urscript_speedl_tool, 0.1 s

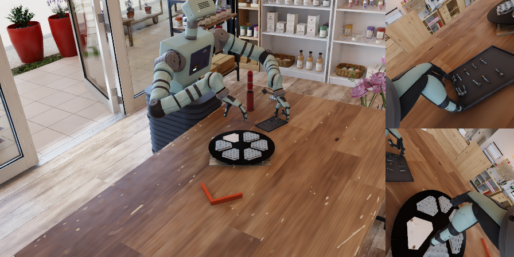R 141 859 1658, 0 100 0, 90 0 -44, 81, tips 13 -10 103, 18 89 104, 3 89 105. L 404 995 1874, -21 97 -16, -65 -2 76, 42, tips 5 -2 104, 11 -77 105, 5 -37 61. Base. Camera 1007, -3 48 88, 100 7 0

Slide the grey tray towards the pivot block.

speedl(in_tool([0.000, 0.000, 0.000, 0.00, 0.00, 0.00]), a=5) # right
rq_move(0) # right
set_thumb([0.000, 0.000, 0.000]) # right
set_index([0.000, 0.000, 0.000]) # right
set_middle([0.000, 0.000, 0.000]) # right
speedl(in_tool([0.013, -0.009, 0.004, 0.00, 0.00, 0.00]), a=5) # left
rq_move(129) # left
set_thumb([0.000, 0.000, 0.000]) # left
set_index([0.000, 0.000, 0.000]) # left
set_middle([0.000, 0.000, 0.000]) # left
set_base([0.000, 0.000, 0.00])
